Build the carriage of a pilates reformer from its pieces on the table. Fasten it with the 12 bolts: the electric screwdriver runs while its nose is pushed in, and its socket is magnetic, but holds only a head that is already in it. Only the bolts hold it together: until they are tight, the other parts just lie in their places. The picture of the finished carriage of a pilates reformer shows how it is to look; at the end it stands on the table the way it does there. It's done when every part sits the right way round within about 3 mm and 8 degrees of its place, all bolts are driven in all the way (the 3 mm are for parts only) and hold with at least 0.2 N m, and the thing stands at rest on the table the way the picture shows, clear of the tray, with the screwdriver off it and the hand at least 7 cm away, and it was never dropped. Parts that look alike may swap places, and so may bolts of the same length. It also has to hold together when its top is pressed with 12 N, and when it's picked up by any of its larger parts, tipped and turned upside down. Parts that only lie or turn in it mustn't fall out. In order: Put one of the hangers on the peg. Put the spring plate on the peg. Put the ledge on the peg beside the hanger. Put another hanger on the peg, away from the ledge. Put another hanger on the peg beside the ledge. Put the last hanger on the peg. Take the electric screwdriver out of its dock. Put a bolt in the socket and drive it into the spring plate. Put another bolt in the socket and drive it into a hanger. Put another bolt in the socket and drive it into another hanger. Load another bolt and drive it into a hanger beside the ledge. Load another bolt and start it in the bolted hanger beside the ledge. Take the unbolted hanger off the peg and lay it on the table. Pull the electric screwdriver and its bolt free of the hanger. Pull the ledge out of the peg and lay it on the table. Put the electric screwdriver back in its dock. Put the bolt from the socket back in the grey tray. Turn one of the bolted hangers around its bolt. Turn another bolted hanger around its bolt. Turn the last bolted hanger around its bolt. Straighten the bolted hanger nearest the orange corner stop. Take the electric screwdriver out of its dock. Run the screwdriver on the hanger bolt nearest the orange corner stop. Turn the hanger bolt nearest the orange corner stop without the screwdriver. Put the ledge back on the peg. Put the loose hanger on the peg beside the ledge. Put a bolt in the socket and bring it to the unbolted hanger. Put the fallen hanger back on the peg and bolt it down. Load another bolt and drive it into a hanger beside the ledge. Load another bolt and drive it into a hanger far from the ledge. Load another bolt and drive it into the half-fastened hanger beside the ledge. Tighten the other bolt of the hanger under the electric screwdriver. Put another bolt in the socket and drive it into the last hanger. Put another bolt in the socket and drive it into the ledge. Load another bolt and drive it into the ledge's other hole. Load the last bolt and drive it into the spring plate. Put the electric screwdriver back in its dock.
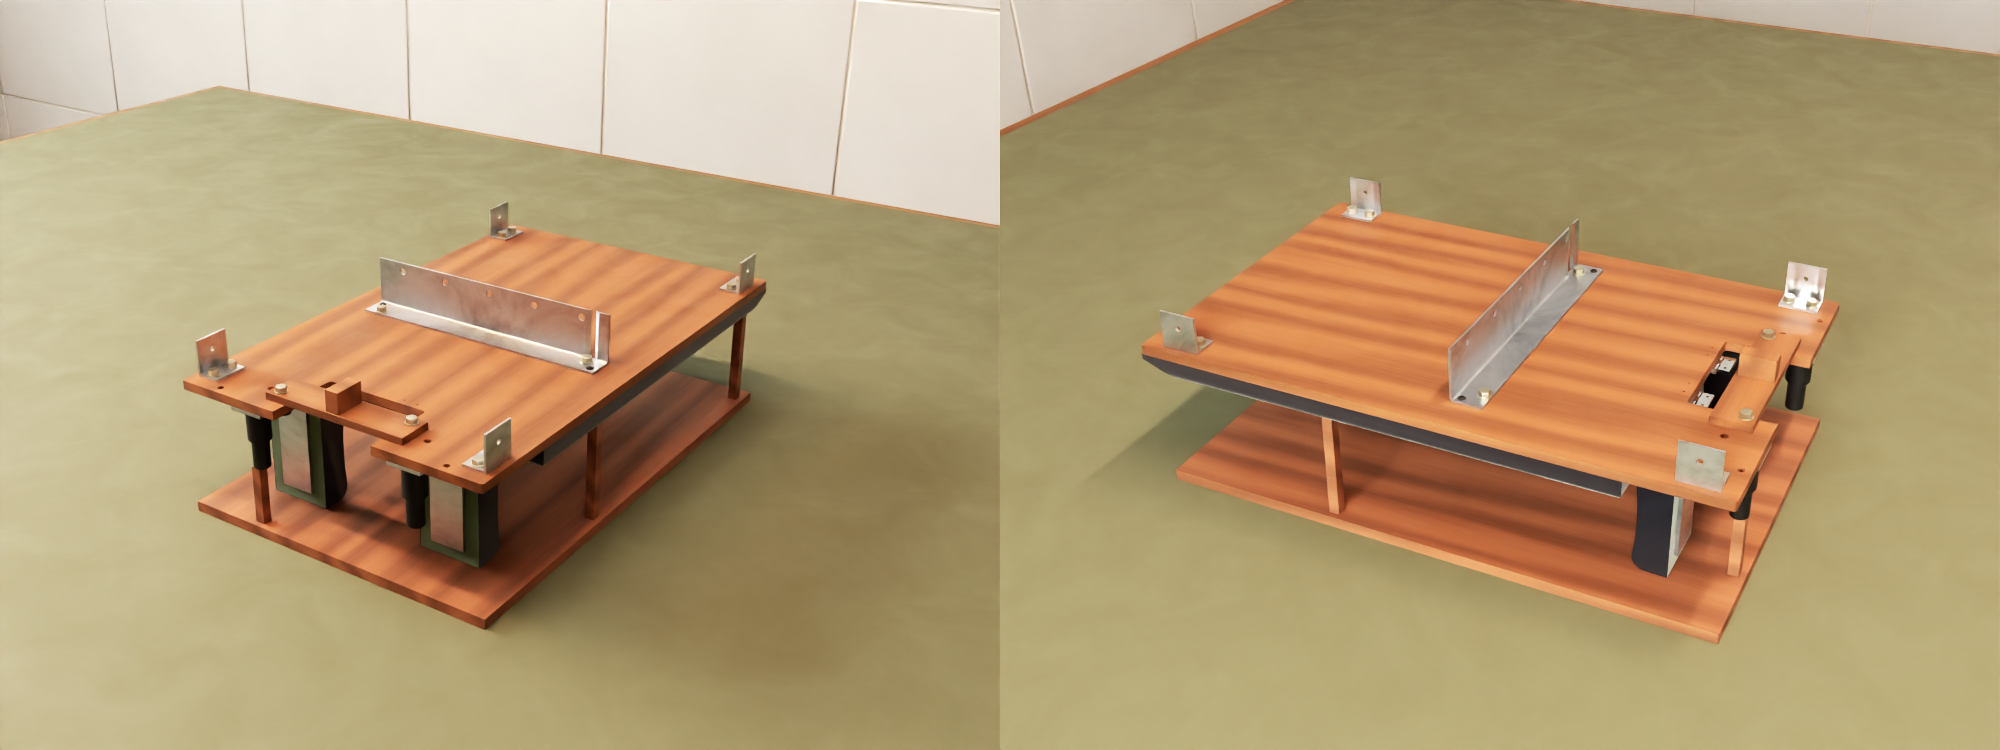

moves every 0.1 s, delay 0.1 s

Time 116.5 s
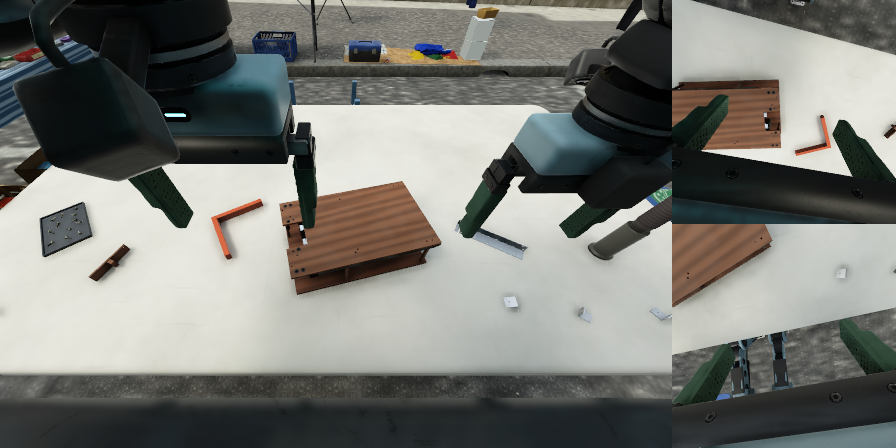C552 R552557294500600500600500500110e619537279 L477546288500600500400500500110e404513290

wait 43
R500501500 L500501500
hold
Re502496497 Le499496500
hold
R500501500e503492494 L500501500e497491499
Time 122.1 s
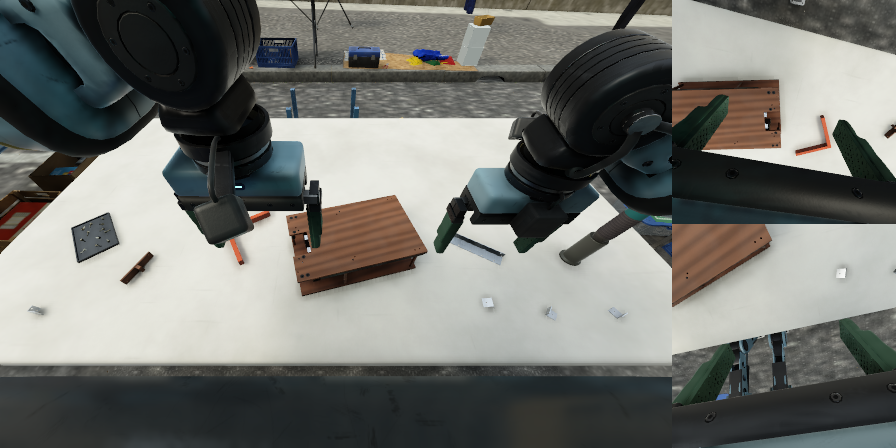C552 R552575299500600500600500502110e622544277 L477564293500600500400500499110e401520291

Re501489493 Le499490496
R500498500 L500498500
Re500494496 L500500500e499495497
hold
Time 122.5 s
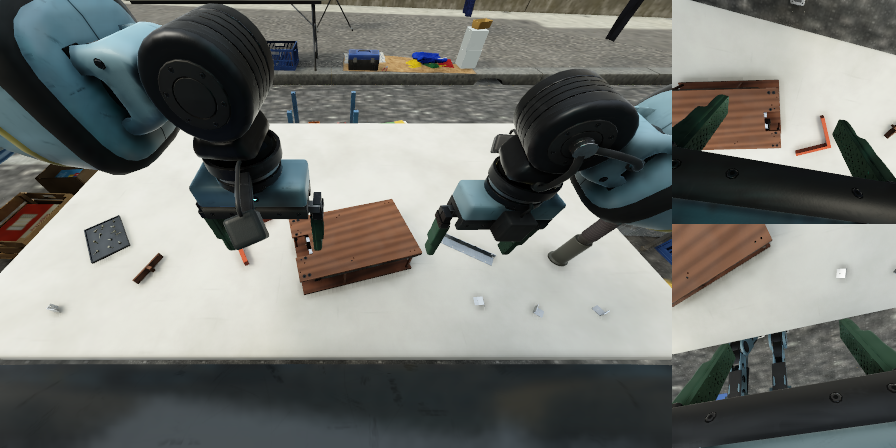C551 R553583304500600499600500500110e623548279 L478572299500600499400500501110e402525296

hold
hold
hold
hold
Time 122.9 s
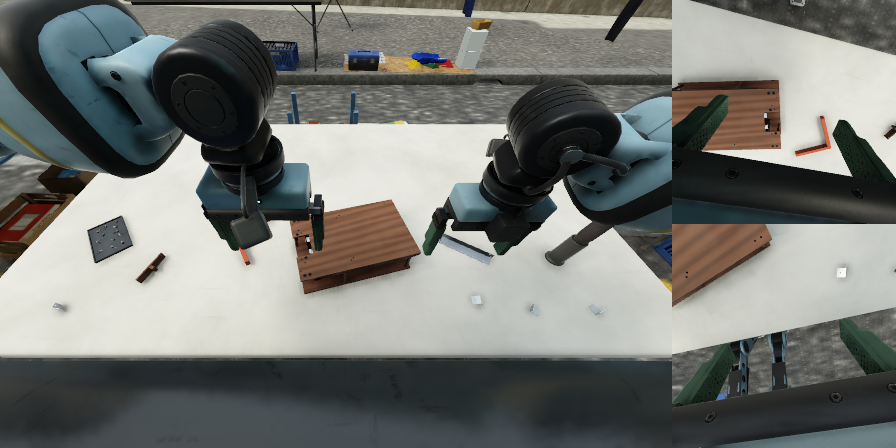C553 R554588302500600500600500501110e625553278 L480577296500600500400500499110e403529292

hold
hold
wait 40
R501501500500500500460
R505503500500502500460
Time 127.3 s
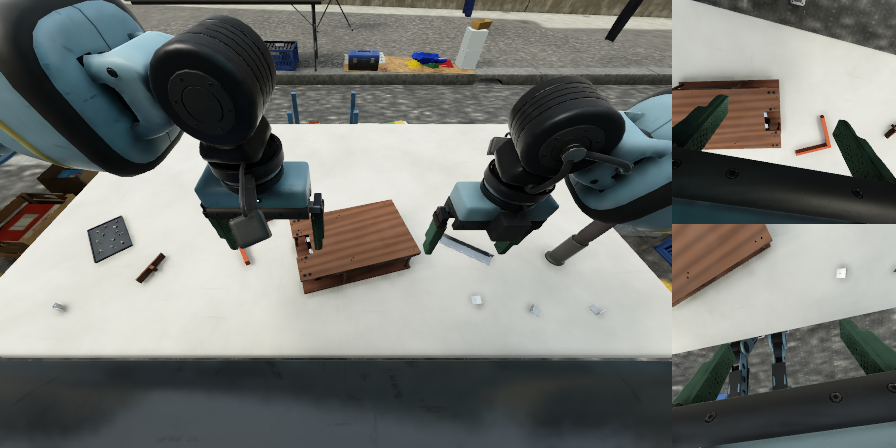C553 R555588302500600500600500501105e625553278 L480577296500600500400500499110e403529292

R510507500500505500460
R517513500500509500465 L500500500
R524518500500514500500
R531522499500520500500
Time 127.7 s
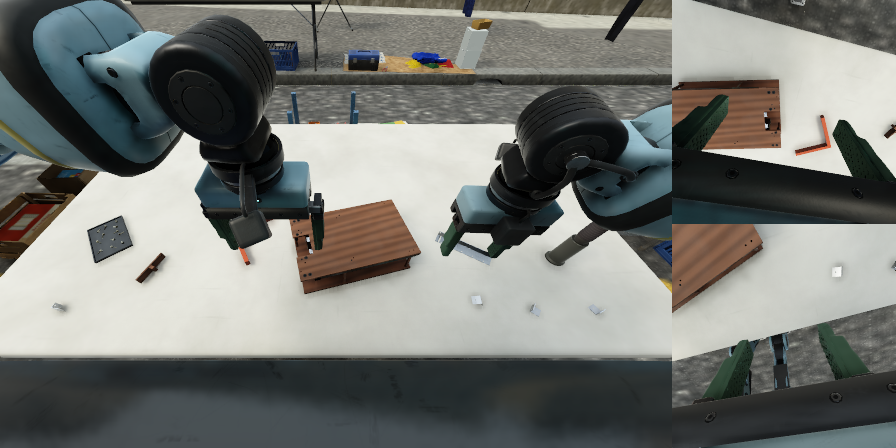C553 R561594302500600500599500488056e630554271 L480577296500600500400500499110e403529292

R535525499500525500500
R535526499500528500500
R535526499500530500500
R534525499500531500500
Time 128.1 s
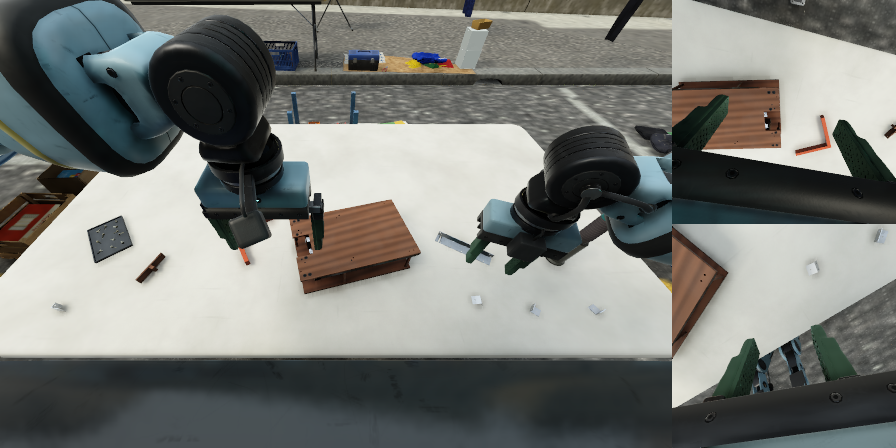C553 R576605302500600499587500450056e639556257 L480577296500600500400500499110e403529292

R533525498501532500500
R532524497501532500500
R532524497500532500500
R532524498500531500500
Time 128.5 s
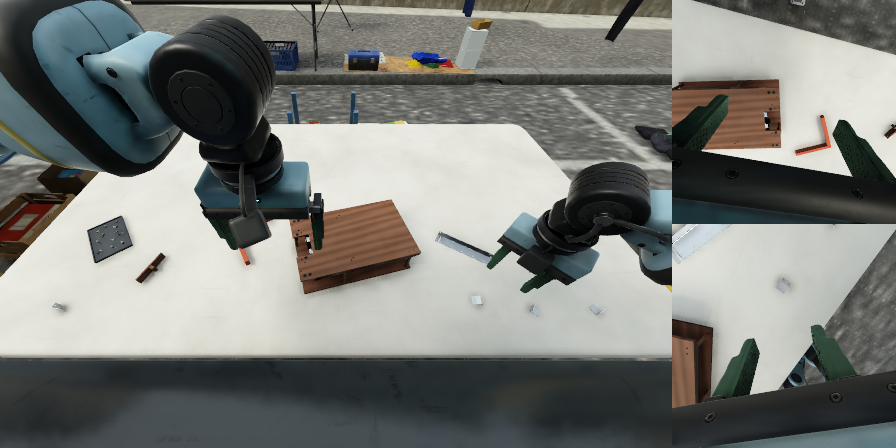C553 R589614301500600500558500419056e644555245 L480577296500600500400500499110e403529292

R533524499500531500500
R535525499500531500500
R535527498500529500500
R536529498500527499500
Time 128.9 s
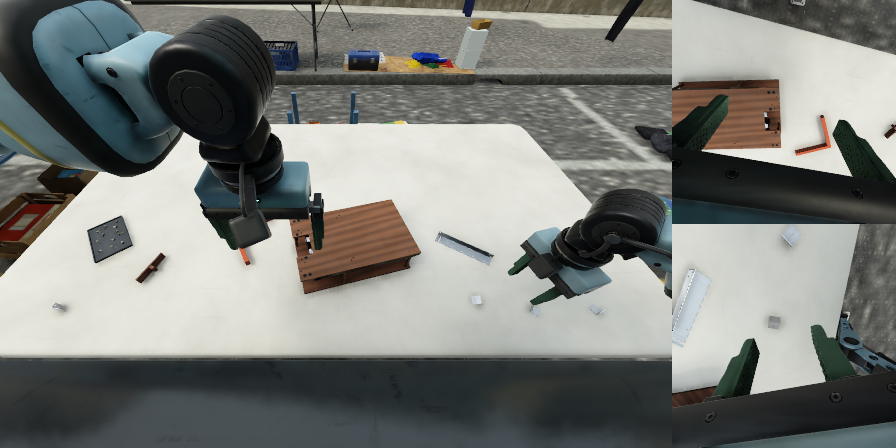C553 R603625300499600500516500401056e646554237 L480577296500600500400500499110e403529292

R533530499500523499500
R524529500500516500500
R514526500500509500500
R506518500
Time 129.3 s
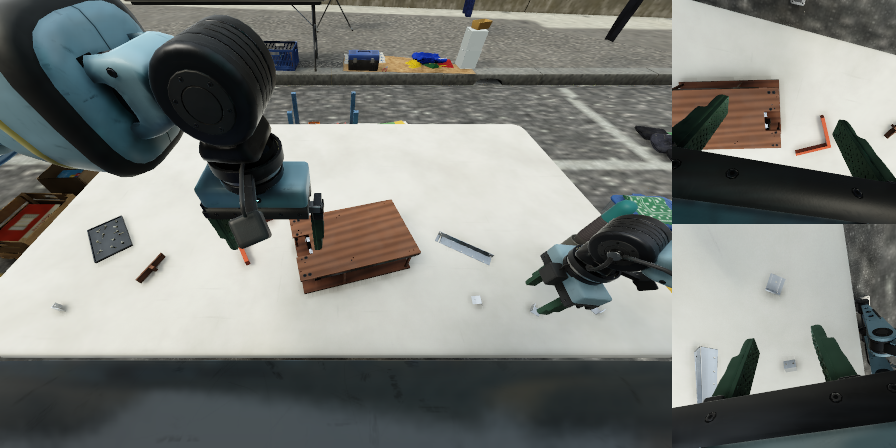C553 R616639300500600500485500401056e647555236 L480577296500600500400500499110e403529292

R501510500501501500500
R500505500
R499503500
hold
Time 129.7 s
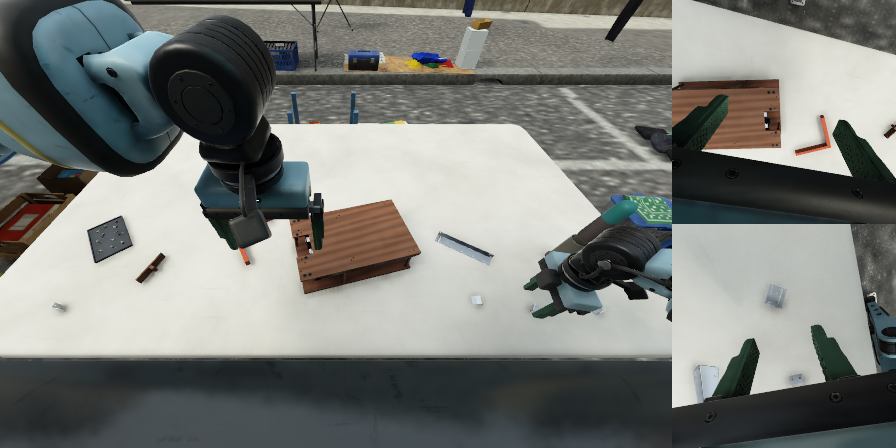C553 R616642300500600500484500401056e646556236 L480577296500600500400500499110e403529292

R500500500
hold
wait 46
R501500500500501500478
R502501500500504500500
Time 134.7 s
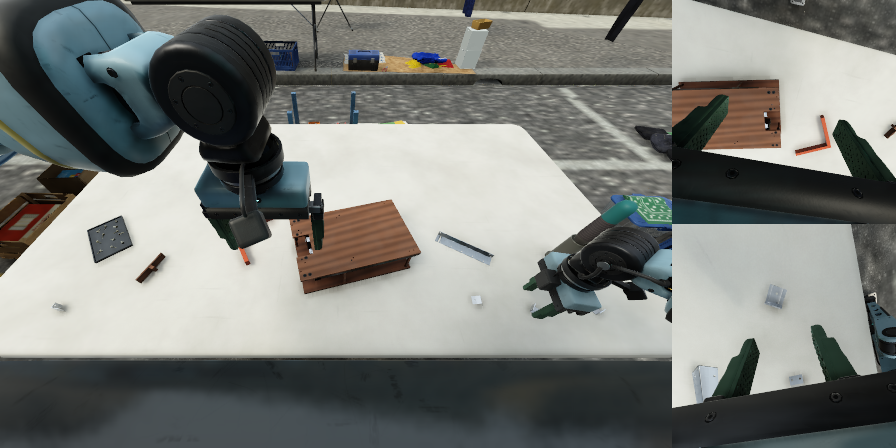C553 R616642300500600500484500401056e646556236 L480577296500600500400500499110e403529292

R504501501500508500500
R507501501500514500500
R509501501500521500500
R510503502500526500500
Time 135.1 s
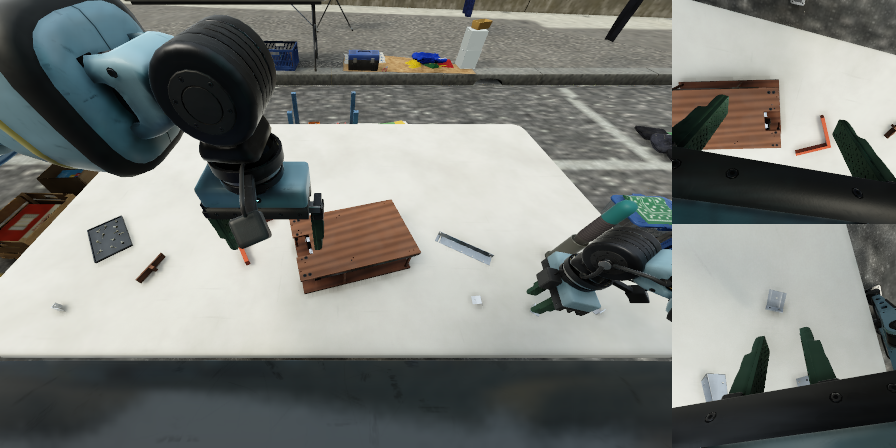C553 R619642300500600500464500407034e646556235 L480577296500600500400500499110e403529292

R509505502500526500500
R508509501500522500500e499500504
R506511501500514499500
R503509501500506500500
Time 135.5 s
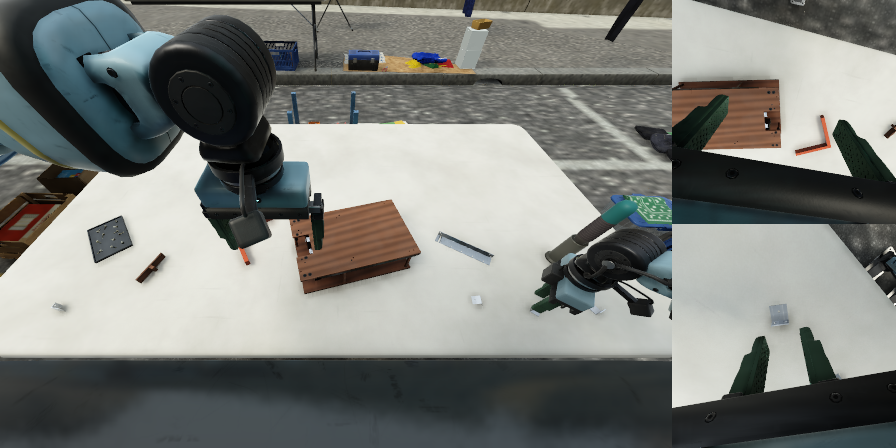C553 R622646301500600501436501423034e646556237 L480577296500600500400500499110e403529292

R501508499
R500504500500500500500
R500502500
hold
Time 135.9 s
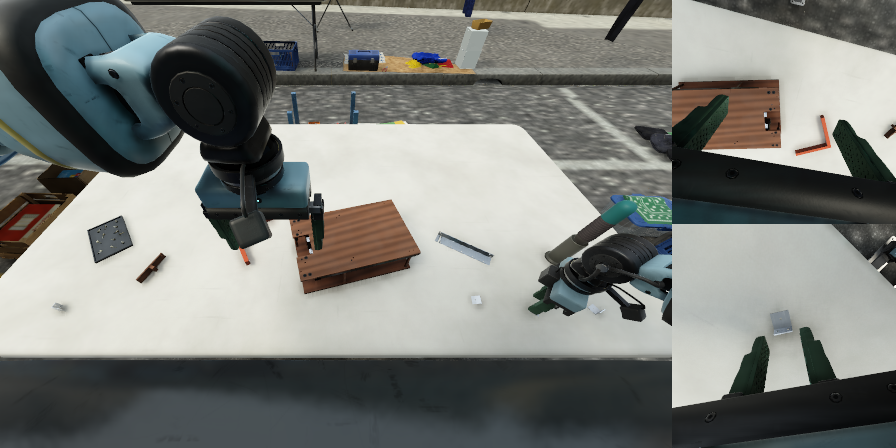C553 R623648301500600500435500424034e646557237 L480577296500600500400500499110e403529292

hold
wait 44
R500502501
R500504501
R499508500
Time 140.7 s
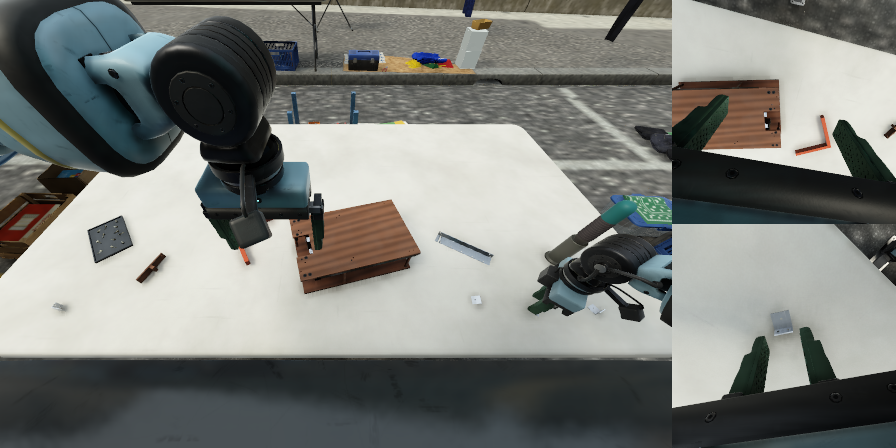C553 R623649301500600500435500424034e646558238 L480577296500600500400500499110e403529292

R499511499
R500510499
R500506500
R500503500
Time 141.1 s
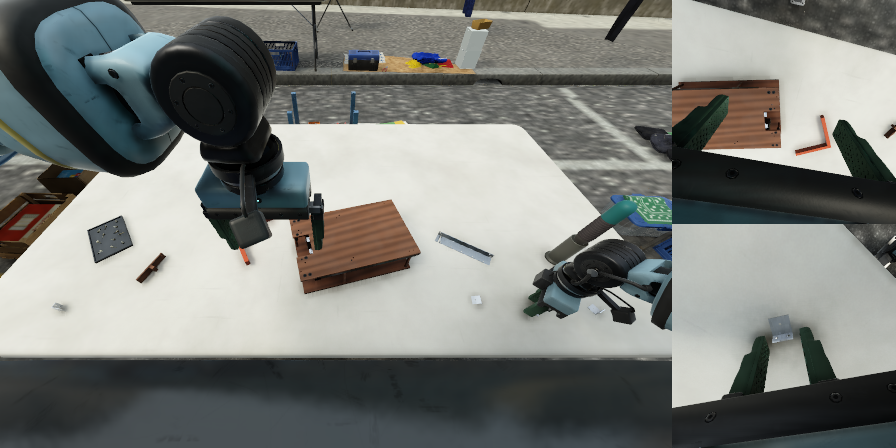C553 R622653301500600500436500424034e645559239 L480577296500600500400500499110e403529292

hold
hold
R500500500500500500476
hold
hold
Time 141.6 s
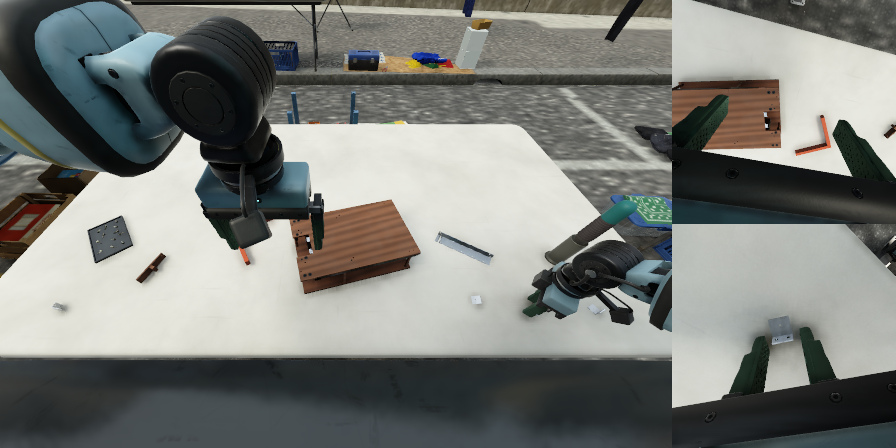C553 R622653301500600500435500424026e645559239 L480577296500600500400500499110e403529292

hold
hold
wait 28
R500499500 L501501500500500500460
R500494500 L505502500501501500460
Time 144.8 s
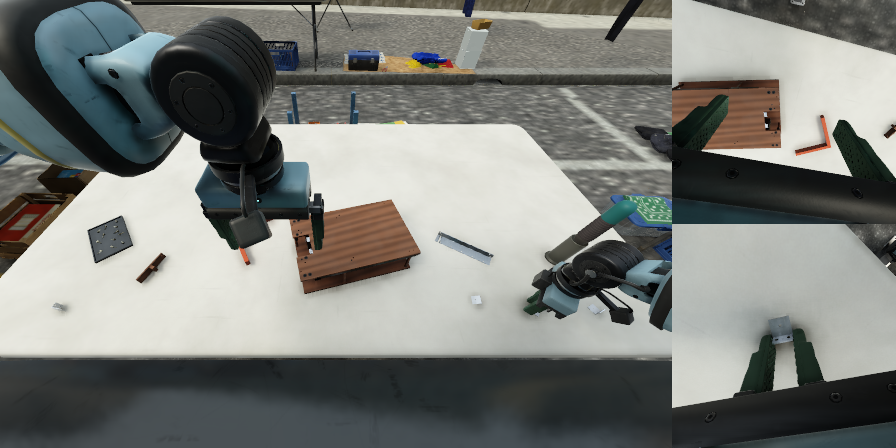C553 R622653301500600500436500424020e645559239 L480577296500600500400500499101e403529292

R499488500 L512504499503503499460
R495480501499501500500 L522507500507505498460
R487474501498503501500 L530509500512508497460
R474472503495507502500 L537511501517512496469
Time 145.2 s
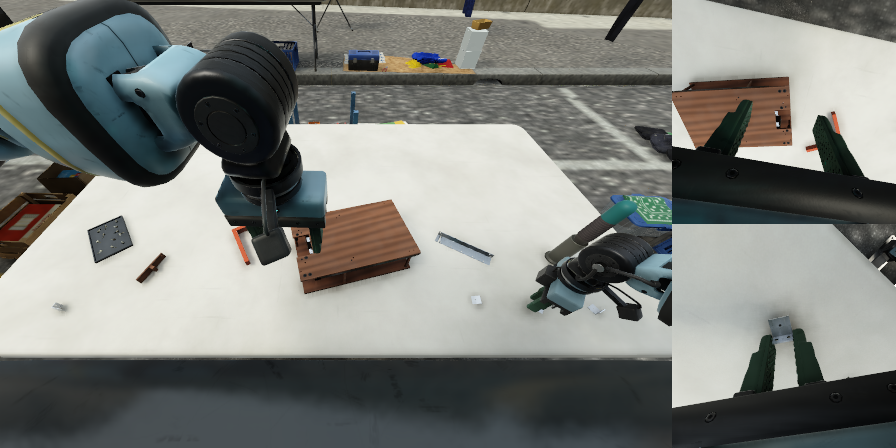C553 R620645301500600499434499425020e646557237 L488580296503599510400502507050e410530295

R463474503492511503500 L542512502521514495500
R455478504490514504500 L544512503523515496500
R453481504488516504500 L545512503524515498500e546494508
R453483503487517503500e487510532 L546514503523514499500
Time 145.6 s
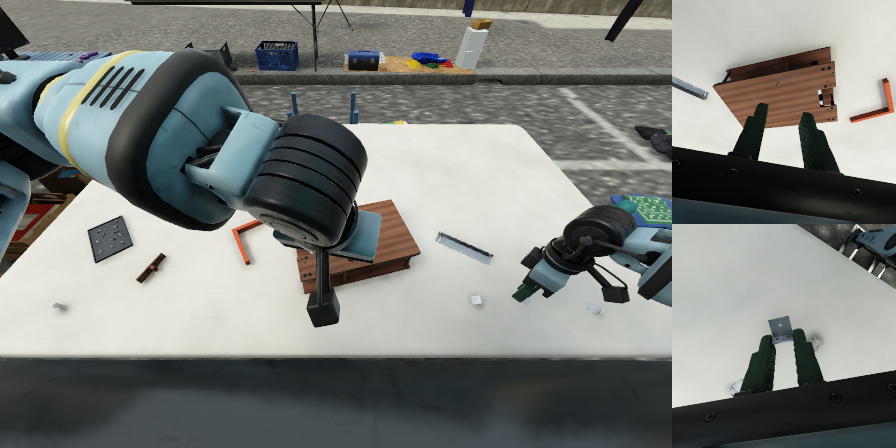C553 R602635303493599486421486440020e643561246 L507585298512591540404500528034e427528300

R453483503486517503500 L542516504521512499500
R454481504486518502500 L532517508515508499500
R453484502484518501500 L520520511508504500500
R454482503484518501500 L510514510503502500500
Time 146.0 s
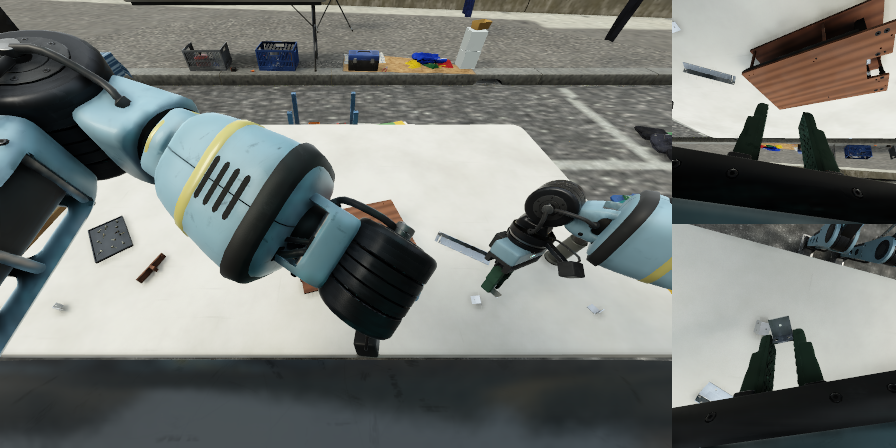C552 R580624306484594468409474469020e633562262 L519589304519580557409493540034e441528305

R455483503483518500500 L504508506
R456482503483517499500 L501504503
R455481504482517498500 L500503502
R455481504482516497500
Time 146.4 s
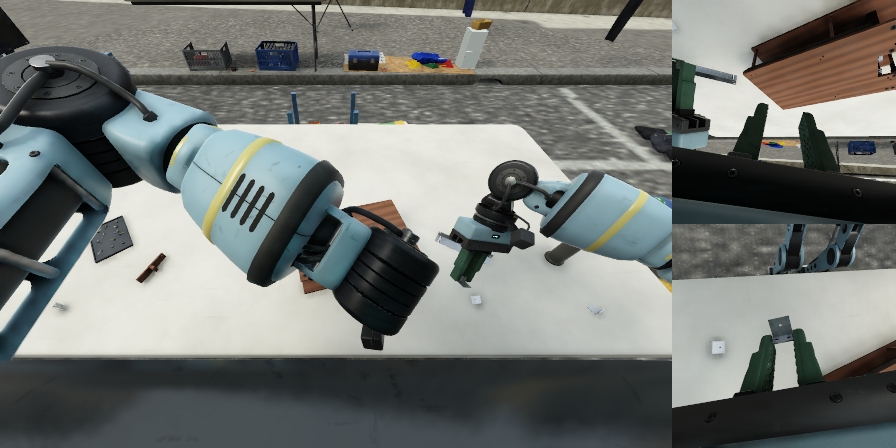C552 R558615308474582449404472505020e623566275 L520592306519580557409493541034e441529305

R454481504482515496500e471502529
R453481504483514496500
R453481504484513496500
R455481504485511496500
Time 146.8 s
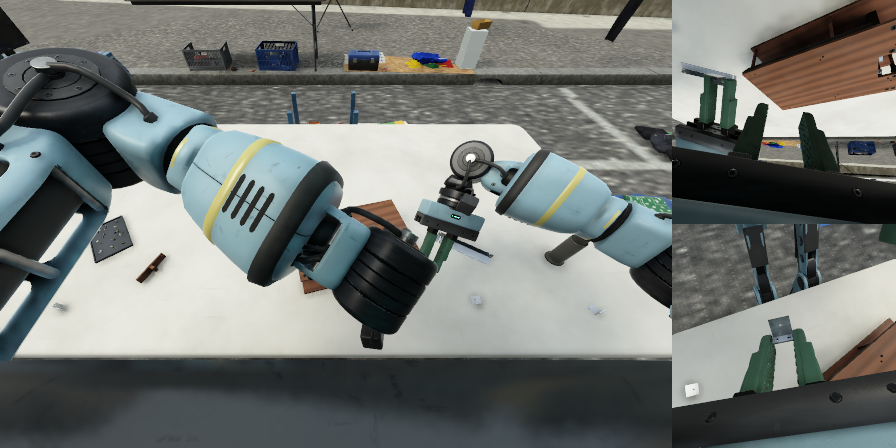C553 R543611306469571437405481526020e612570284 L522595303519580557409493540034e443533301

R457482504487509496500
R463485504490507497500
R472488503493505498500
R483492502495503499500
